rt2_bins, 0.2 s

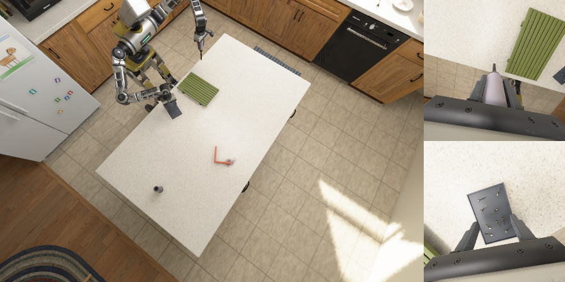R 452 -247 52, 13 -8 -99, -48 -87 0, 68. L 446 217 288, 0 0 -100, 0 -100 0, 34. Base. Camera 1066 -690 1364, -13 27 -95, 85 53 4

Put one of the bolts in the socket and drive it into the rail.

0 135 127 128 133 134 73 180 128 128 128 128 128 128 200 128 128 128
